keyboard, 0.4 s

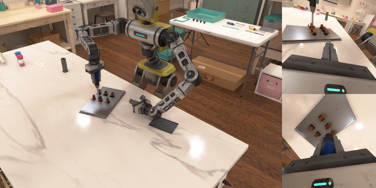R -281 758 1325, 1 100 -1, -71 -1 -71, 31. L -61 866 1249, -67 13 73, 73 0 68, 2. Base. Camera 1683, 0 54 84, 100 0 0

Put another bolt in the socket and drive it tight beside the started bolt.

R> x31 L> a1 w1 x1
